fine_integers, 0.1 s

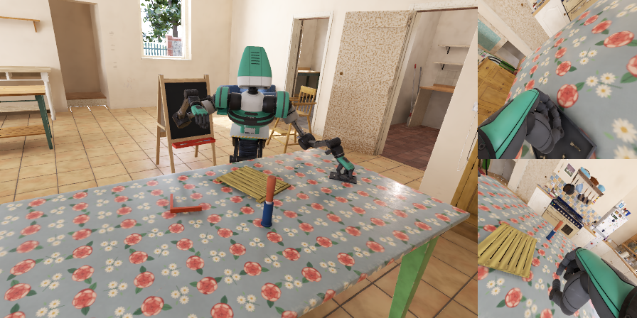R 552 -241 1009, 21 15 -97, 79 55 25, 1, tips 18 35 106, 18 59 108, 6 44 74, -10 40 66, -21 39 59. L 517 556 759, 0 1 -100, -64 -77 0, 0, tips 18 -41 105, 19 -54 107, 7 -45 63, -10 -43 56, -22 -42 51. Base. Camera 1931 0 1424, -92 -3 -38, -6 100 6
55219,-24056,100873,13924,26635,3423,148,1778,3488,10619,1822,5906,10821,632,4368,7421,-962,3998,6599,-2093,3894,5943,51655,55572,75918,-29499,10678,52,0,1786,-4108,10537,1905,-5391,10692,682,-4514,6256,-1048,-4284,5612,-2160,-4165,5136,0,0,0

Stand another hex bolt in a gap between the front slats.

55225,-24056,100878,13923,26636,3424,154,1770,3415,10628,1821,5898,10814,601,4369,7380,-974,4055,6523,-2080,3889,5942,51845,55347,77078,-29492,10685,39,0,1856,-4592,10309,2002,-4896,10399,679,-4517,6247,-1069,-4311,5563,-2099,-4080,5172,1,2,0
